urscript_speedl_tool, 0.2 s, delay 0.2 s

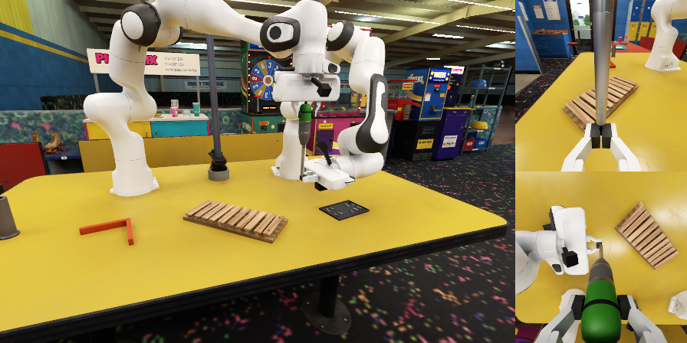R 143 62 775, 0 100 1, -95 1 -31, 36. L 154 267 776, -95 12 -30, -30 0 95, 2. Camera 401, 0 30 95, 100 -1 0

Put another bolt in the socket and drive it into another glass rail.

speedl(in_tool([0.000, 0.000, 0.000, 0.00, 0.00, 0.00]), a=5) # right
rq_move(255) # right
speedl(in_tool([0.000, 0.000, 0.000, 0.00, 0.00, 0.00]), a=5) # left
rq_move(244) # left
